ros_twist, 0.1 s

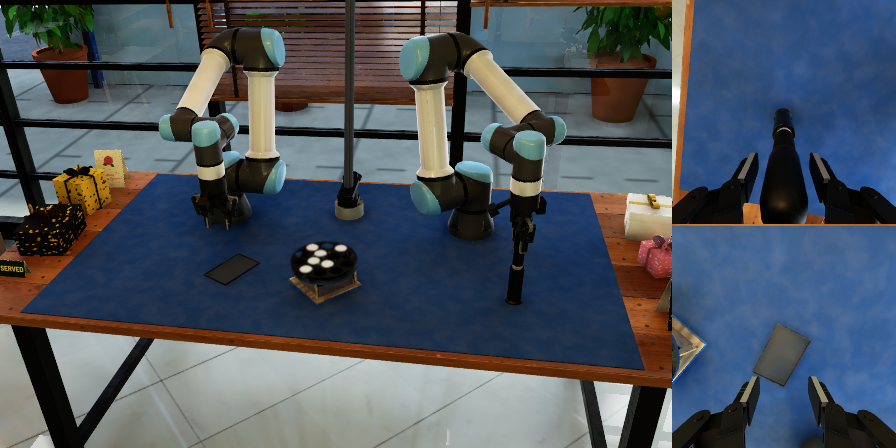R 434 -305 950, 1 0 -100, 0 -100 0, 52. L 449 544 958, -3 1 -100, -97 -26 2, 55. Camera 2000 385 1867, -85 -19 -49, -19 98 -4

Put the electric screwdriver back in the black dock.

right_twist: {linear: {x: 0.000, y: 0.000, z: 0.000}, angular: {x: 0.00, y: 0.00, z: 0.00}}
right_gripper: {position: 0.052}
left_twist: {linear: {x: -0.003, y: -0.010, z: 0.119}, angular: {x: 0.00, y: 0.00, z: 0.00}}
left_gripper: {position: 0.055}
